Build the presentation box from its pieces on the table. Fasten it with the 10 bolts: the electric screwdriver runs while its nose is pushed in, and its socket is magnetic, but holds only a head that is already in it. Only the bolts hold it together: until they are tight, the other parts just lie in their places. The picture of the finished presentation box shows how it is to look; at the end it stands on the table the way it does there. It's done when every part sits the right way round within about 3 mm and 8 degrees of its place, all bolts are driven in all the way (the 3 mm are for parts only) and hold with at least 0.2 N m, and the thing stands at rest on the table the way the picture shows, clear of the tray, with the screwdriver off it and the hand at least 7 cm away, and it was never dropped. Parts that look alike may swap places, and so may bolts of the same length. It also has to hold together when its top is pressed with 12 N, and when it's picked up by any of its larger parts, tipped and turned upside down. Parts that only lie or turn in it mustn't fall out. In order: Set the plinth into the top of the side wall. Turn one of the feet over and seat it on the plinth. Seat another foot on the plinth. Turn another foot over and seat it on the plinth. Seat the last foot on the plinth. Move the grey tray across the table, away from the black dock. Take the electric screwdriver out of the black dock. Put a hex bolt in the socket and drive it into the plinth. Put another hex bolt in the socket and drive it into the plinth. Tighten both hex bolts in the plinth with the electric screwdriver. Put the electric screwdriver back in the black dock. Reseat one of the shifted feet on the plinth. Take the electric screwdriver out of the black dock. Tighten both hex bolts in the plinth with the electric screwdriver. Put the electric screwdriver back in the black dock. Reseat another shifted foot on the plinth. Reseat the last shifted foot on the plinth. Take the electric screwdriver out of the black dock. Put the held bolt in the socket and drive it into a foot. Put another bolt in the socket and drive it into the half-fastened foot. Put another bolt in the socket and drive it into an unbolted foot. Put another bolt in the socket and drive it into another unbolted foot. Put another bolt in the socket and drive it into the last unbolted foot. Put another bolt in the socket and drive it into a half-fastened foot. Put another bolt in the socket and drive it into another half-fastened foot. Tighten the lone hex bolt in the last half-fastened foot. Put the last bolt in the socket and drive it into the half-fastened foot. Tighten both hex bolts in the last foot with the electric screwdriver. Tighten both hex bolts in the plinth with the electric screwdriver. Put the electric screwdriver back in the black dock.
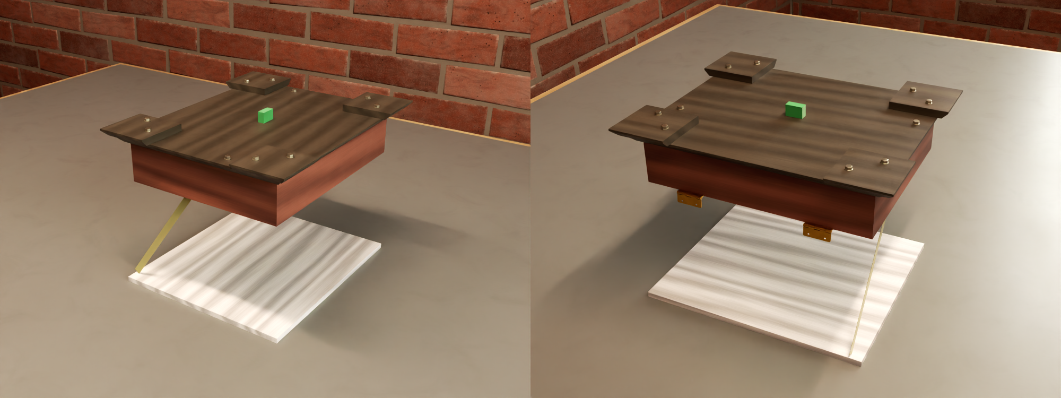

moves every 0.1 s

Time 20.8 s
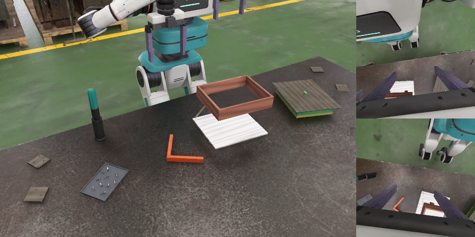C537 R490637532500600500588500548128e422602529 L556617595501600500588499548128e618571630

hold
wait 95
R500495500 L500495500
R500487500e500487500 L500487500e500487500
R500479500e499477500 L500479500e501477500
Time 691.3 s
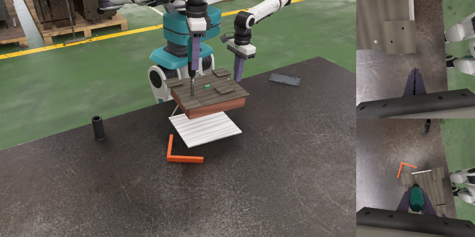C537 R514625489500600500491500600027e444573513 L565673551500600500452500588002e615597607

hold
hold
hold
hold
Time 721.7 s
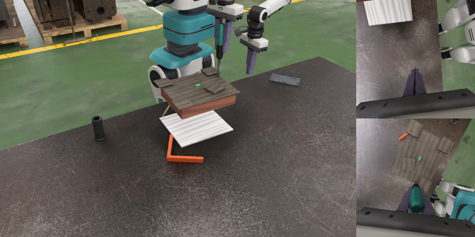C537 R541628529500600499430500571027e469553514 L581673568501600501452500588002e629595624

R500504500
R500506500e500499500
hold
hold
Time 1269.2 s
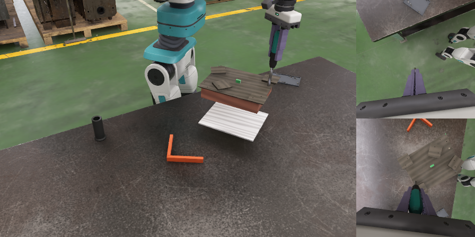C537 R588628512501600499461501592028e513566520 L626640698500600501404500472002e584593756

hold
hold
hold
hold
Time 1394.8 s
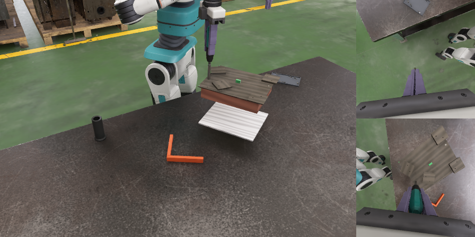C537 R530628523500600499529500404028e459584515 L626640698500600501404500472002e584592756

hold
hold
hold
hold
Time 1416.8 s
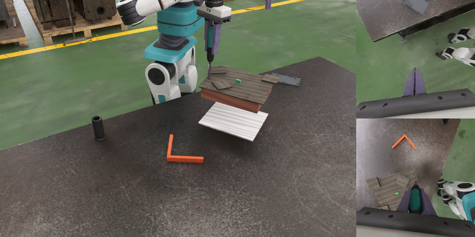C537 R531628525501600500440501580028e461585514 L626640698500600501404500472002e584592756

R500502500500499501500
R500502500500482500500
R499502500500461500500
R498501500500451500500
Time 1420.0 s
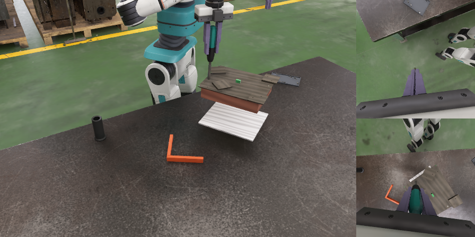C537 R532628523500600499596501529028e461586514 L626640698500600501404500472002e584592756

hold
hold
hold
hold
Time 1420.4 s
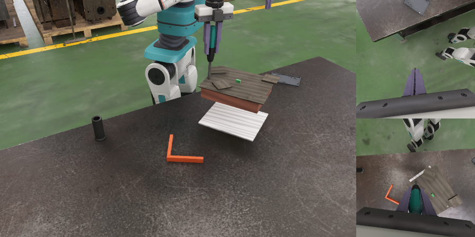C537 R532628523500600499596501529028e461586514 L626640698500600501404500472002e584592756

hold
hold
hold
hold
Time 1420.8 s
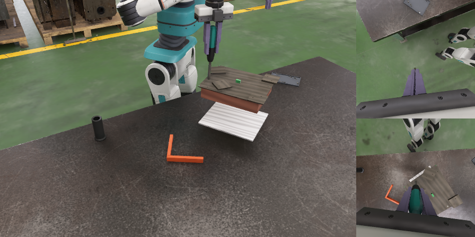C537 R532628523500600499596501529028e461586514 L626640698500600501404500472002e584592756

hold
hold
hold
hold
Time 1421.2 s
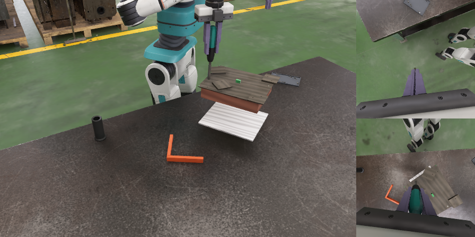C537 R532628523500600499596501529028e461586514 L626640698500600501404500472002e584592756

hold
hold
hold
hold
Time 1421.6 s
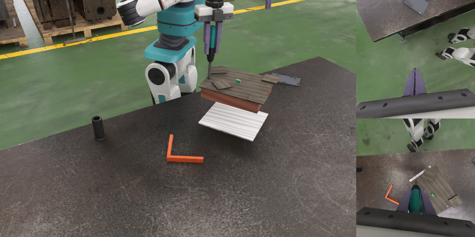C537 R532628523500600499596501529028e461586514 L626640698500600501404500472002e584592756

hold
hold
hold
hold
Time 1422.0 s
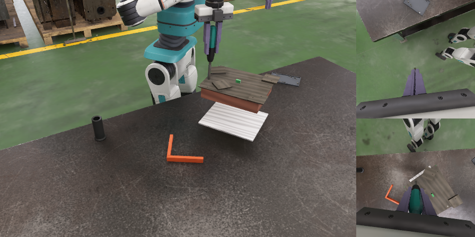C537 R532628523500600499596501529028e461586514 L626640698500600501404500472002e584592756

hold
hold
hold
hold
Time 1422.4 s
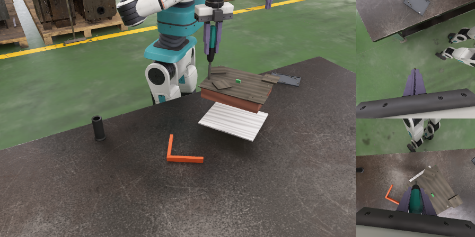C537 R532628523500600499596501529028e461586514 L626640698500600501404500472002e584592756

hold
hold
hold
hold
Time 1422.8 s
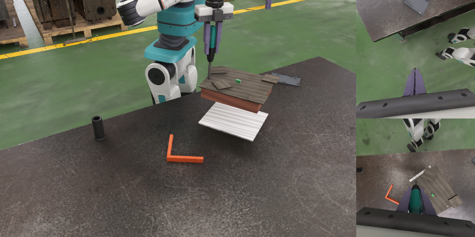C537 R532628523500600499596501529028e461586514 L626640698500600501404500472002e584592756

hold
hold
hold
hold
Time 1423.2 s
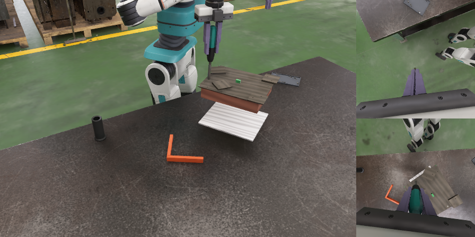C537 R532628523500600499596501529028e461586514 L626640698500600501404500472002e584592756

hold
hold
hold
hold
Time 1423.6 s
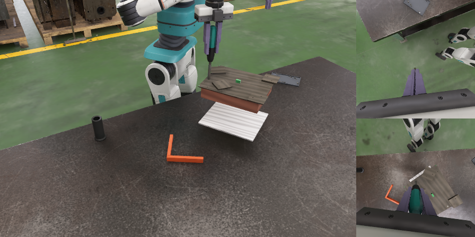C537 R532628523500600499596501529028e461586514 L626640698500600501404500472002e584592756

hold
hold
hold
hold
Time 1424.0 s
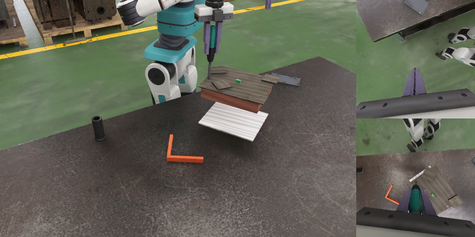C537 R532628523500600499596501529028e461586514 L626640698500600501404500472002e584592756

hold
hold
hold
hold
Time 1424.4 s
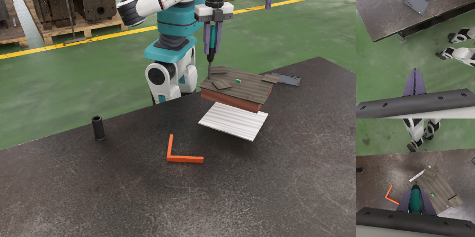C537 R532628523500600499596501529028e461586514 L626640698500600501404500472002e584592756

hold
hold
hold
hold
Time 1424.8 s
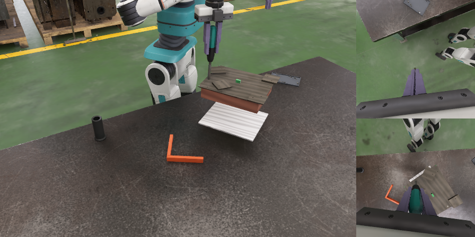C537 R532628523500600499596501529028e461586514 L626640698500600501404500472002e584592756

hold
hold
hold
hold
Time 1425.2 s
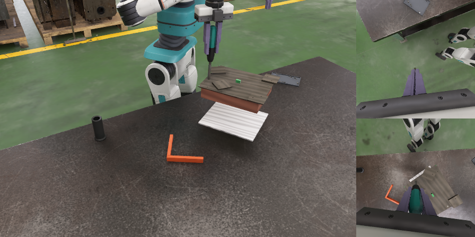C537 R532628523500600499596501529028e461586514 L626640698500600501404500472002e584592756

hold
hold
hold
hold
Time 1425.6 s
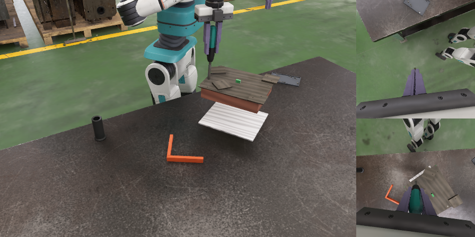C537 R532628523500600499596501529028e461586514 L626640698500600501404500472002e584592756

hold
hold
hold
hold
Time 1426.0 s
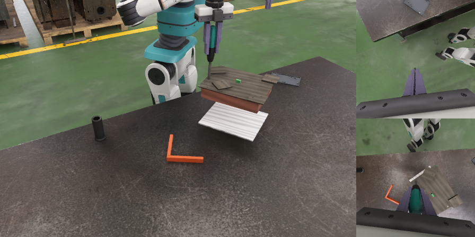C537 R532628523500600499596501529028e461586514 L626640698500600501404500472002e584592756

hold
hold
R500500501
R500499501
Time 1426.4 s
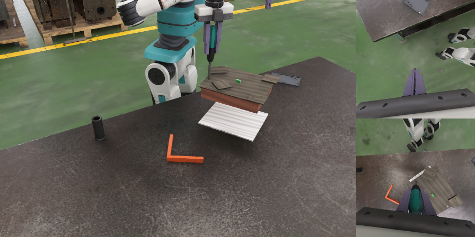C537 R532628523500600499596501529028e461586514 L626640698500600501404500472002e584592756

R501497501
R501494501
R501489501
R500486501
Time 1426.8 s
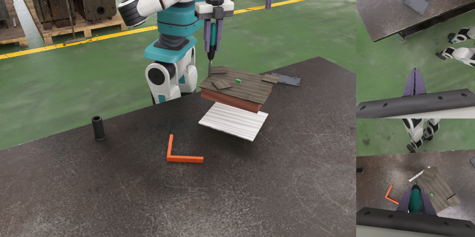C537 R532625523500600500596500529028e462586514 L626640698500600501404500472002e584592756

R501485500500503500500
R505485500500508500500e511498497
R509487499500517500500e512494497
R513491498500527500500
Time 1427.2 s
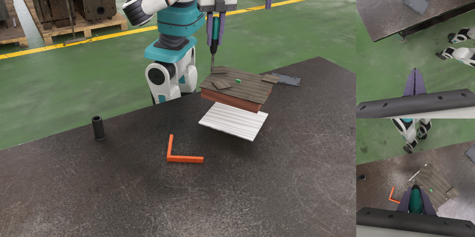C537 R535619523500600500599500510028e467585513 L626640698500600501404500472002e584592756

R518496497500537500500e517496497
R521499496500544500500
R521499496500548499500
R520499496500549499500
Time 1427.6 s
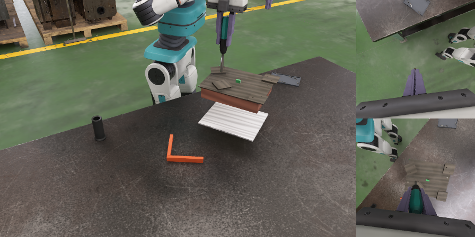C537 R543619521500600501584500445028e475584511 L626640698500600501404500472002e584592756

R520498496500548500500e517495499
R521499496499548500500
R523499496499549499500e516490500
R523499496500549499500
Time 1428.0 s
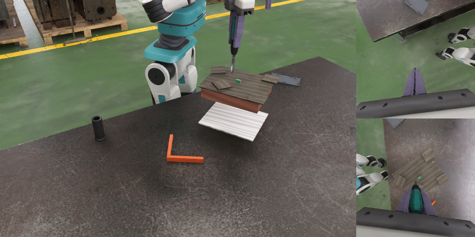C537 R553618519500600500524500403028e483581511 L626640698500600501404500472002e584592756

R522498496500548499500e515488501
R521499496500548500500
R521498496499549499500
R520500496499549500500e517495503
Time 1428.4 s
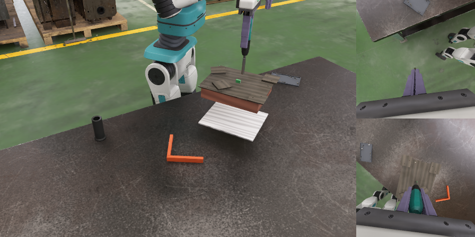C537 R562618517500600500452500412028e491578512 L626640698500600501404500472002e584592756

R521500496500548500500e517490503
R522498496500548499500e517489504
R522499496500549499500
R522500496500549500500
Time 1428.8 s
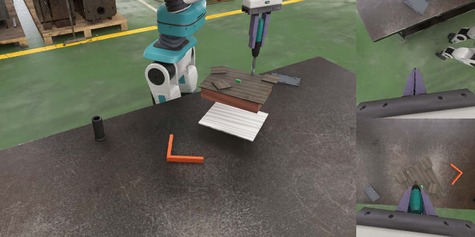C537 R572618515500600500405501469028e499574514 L626640698500600501404500472002e584592756

R522500496499548500500
R522500496499548500500
R521499496500549500500e519494507
R521499496500549500500
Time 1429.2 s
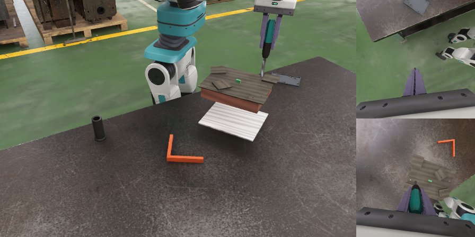C537 R581618514500600500409499542028e509573517 L626640698500600501404500472002e584592756

R520500497499547499500
R519503498499544500500
R516506498500536500500
R512510498500526500500
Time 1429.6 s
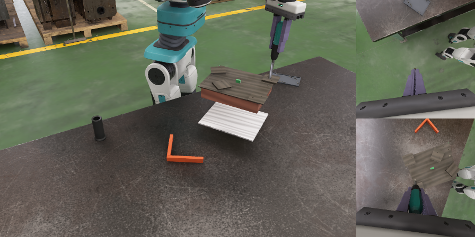C537 R589621513499600500449500586028e517572520 L626640698500600501404500472002e584592756

R506511498499515499500
R502509500500506499500
R500505501500502500500
hold
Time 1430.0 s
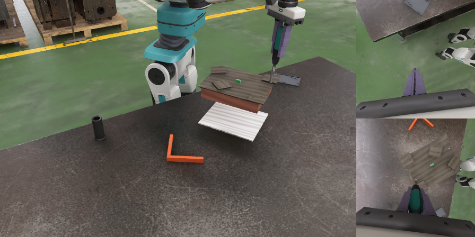C537 R590625513500600500458500591028e518574520 L626640698500600501404500472002e584592756

hold
hold
hold
R500499500
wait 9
R500500500
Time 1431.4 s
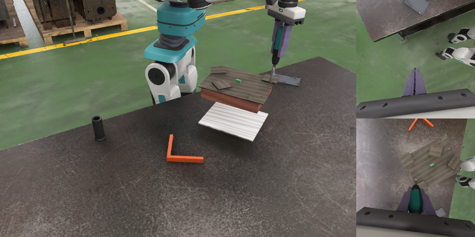C537 R590625513500600500458500591028e518574520 L626640698500600501404500472002e584592756

R500502500
R500503500
R499503500
R498502499
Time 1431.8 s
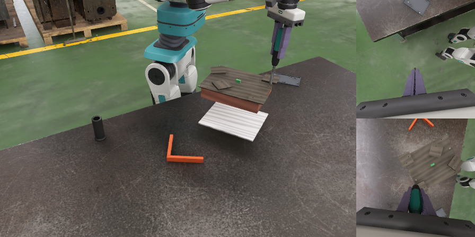C537 R590626512500600499458500591028e518574520 L626640698500600501404500472002e584592756

R497501498
R496500498
R496500499
R497499499
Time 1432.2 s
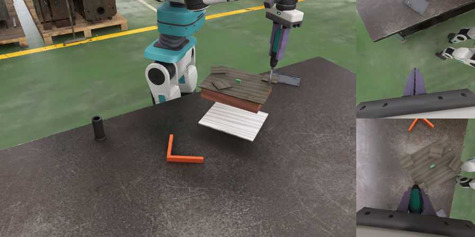C537 R589627512500600499458500591028e516575519 L626640698500600501404500472002e584592756

R498499499
hold
R499499500
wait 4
R500500501
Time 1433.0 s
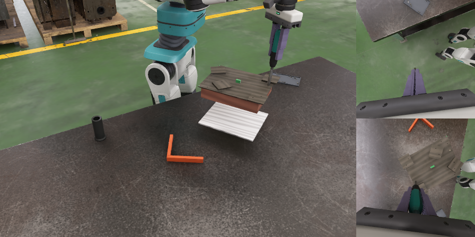C537 R588627511500600500458500591028e516575519 L626640698500600501404500472002e584592756

R500501501500498500500
R500501502500488500500
R500501502500479500500
R499501501500476500500
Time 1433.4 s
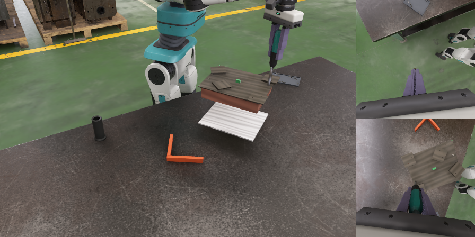C537 R588627512500600499443501582028e515575519 L626640698500600501404500472002e584592756

R499500501501475500500
R498500501501475500500
R498500501500475500500
R498500500500475501500
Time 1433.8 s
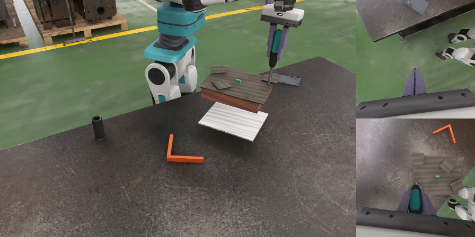C537 R588627512501600499416501554028e514576518 L626640698500600501404500472002e584592756

R499500500500476501500
R499501500500476501500
R499500500500475500500
R499499500500475500500
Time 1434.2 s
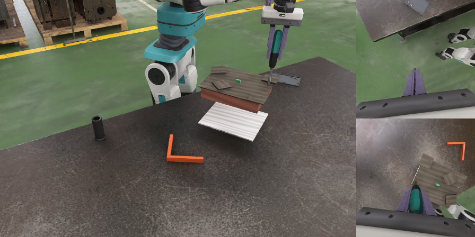C537 R587628512500600500402500519028e514576518 L626640698500600501404500472002e584592756

R499499500500477500500
R499499500500481500500
R499500500500486500500
R500500500499493500500
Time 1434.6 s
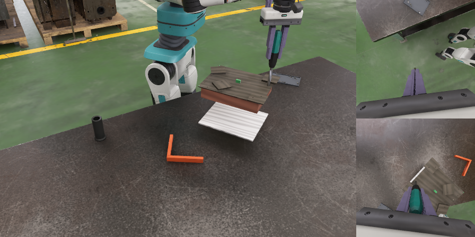C537 R587628512500600500401500490028e514576518 L626640698500600501404500472002e584592756

hold
R500500499500500500500
hold
hold
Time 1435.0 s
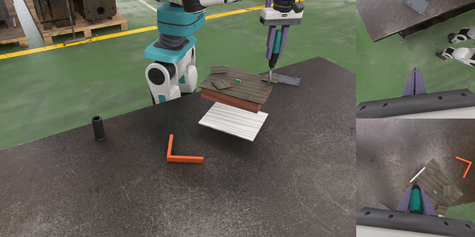C537 R587628512500600500401500488028e514576518 L626640698500600501404500472002e584592756

R500500500
hold
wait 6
R500501500
hold
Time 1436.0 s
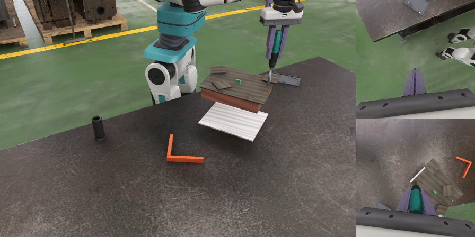C537 R587628512500600500401500488028e514576518 L626640698500600501404500472002e584592756

R500502501
hold
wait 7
R500503501
R500503501500496500500e500498500
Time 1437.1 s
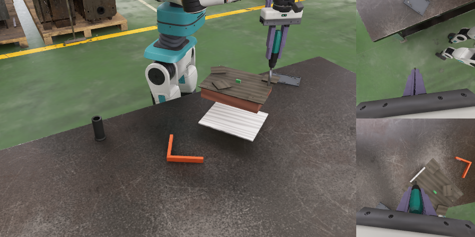C537 R587628512501600499401500488028e514576518 L626640698500600501404500472002e584592756

R500503500500477500500
R499503499501457501500
R499503498501448500500
R499503498500446500500
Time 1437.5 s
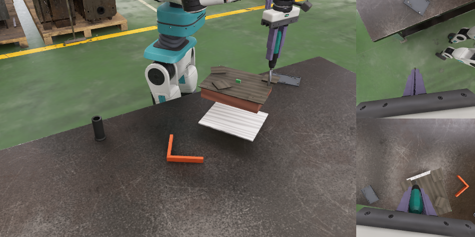C537 R586628512500600500421500439028e513576518 L626640698500600501404500472002e584592756

R499503498500446500500
R499503498500446500500
R500503498500446500500
R500503498501446500500
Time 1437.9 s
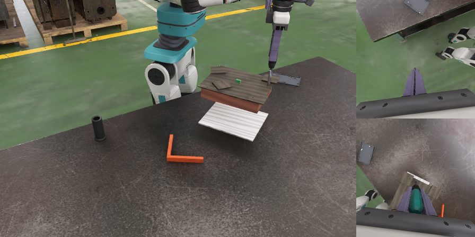C537 R586628511500600499491499400028e513577518 L626640698500600501404500472002e584592756

R501502497501447500500e499499500
R501502497501448500500
R502503498500447500500 L500500500
R503503499500446500500
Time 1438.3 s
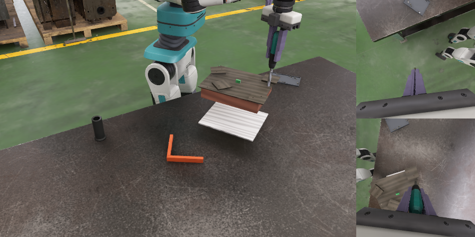C537 R587628510500600500565500424027e514576518 L626640698500600501404500472002e584592756

R503502500500446500500
R503502500501446500500
R503502500501446500500
R502503501501446500500
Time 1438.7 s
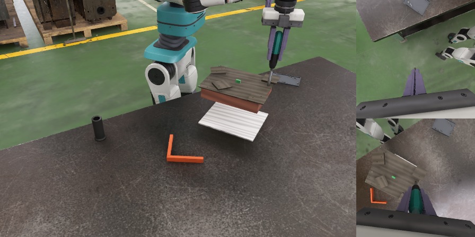C537 R588628509499600500600501496027e515576519 L626640698500600501404500472002e584592756

R503503502501446500500
R503503502501450500500
R502503502501469500500
R501503501501488499500
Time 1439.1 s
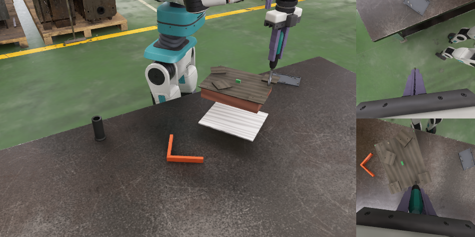C537 R589628510499600499581501558027e516577519 L626640698500600501404500472002e584592756

R501503501
hold
hold
R501502501
